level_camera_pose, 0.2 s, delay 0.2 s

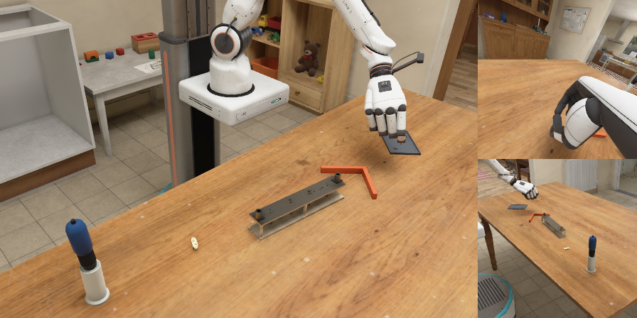R 471 619 1047, 27 93 -25, -27 -17 -95, 0, tips 24 56 155, 26 75 157, 9 62 97, -15 59 86, -30 57 78. Base. Camera 717, 1 55 84, 100 -1 0
R618655512527593475473483405000t500500500i500500500m500500500r500500500l500500500 B500500500

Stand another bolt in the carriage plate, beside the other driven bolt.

R599654500521596483500482402001t500502499i500498499m500500501
